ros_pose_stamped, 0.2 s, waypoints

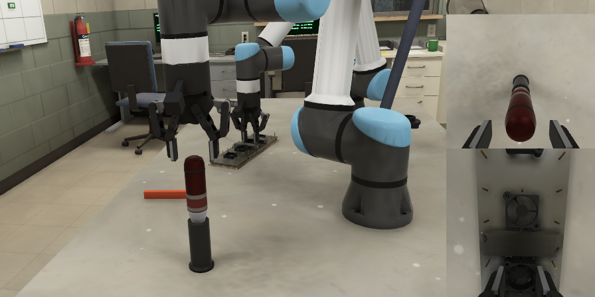R 402 -32 47, -1 0 -100, 95 -30 -1, 32. L 405 668 230, -1 0 -100, 100 0 -1, 62. Camera 209 1367 463, 19 -93 -31, -98 -18 -5
right_pose: {position: {x: 0.4020, y: -0.0324, z: 0.0470}, orientation: {x: -0.808, y: -0.590, z: 0.004, w: 0.002}}
right_gripper: {position: 0.0318}
left_pose: {position: {x: 0.4051, y: 0.6684, z: 0.2297}, orientation: {x: -0.708, y: -0.707, z: 0.002, w: 0.001}}
left_gripper: {position: 0.0620}

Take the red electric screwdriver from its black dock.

right_pose: {position: {x: 0.4019, y: -0.0325, z: 0.0437}, orientation: {x: -0.806, y: -0.592, z: 0.004, w: 0.002}}
right_gripper: {position: 0.0301}
left_pose: {position: {x: 0.4050, y: 0.6683, z: 0.2010}, orientation: {x: -0.708, y: -0.707, z: 0.001, w: 0.002}}
